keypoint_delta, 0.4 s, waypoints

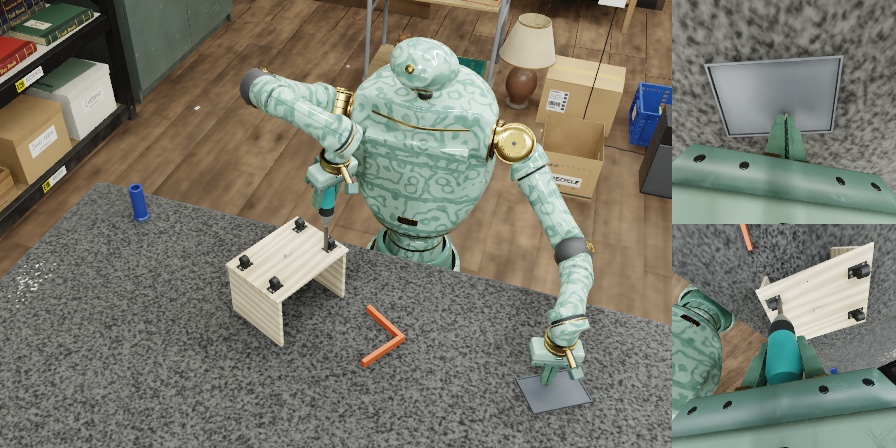R -10 1000 1215, -16 97 18, -76 -1 -65, 37. L 515 1312 946, 0 100 0, -100 0 6, 2. Base. Camera 2087, 1 66 75, 100 -2 0

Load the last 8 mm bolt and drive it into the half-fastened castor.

R499506498474498479530499526 L500501500504500499495500499 B500500500
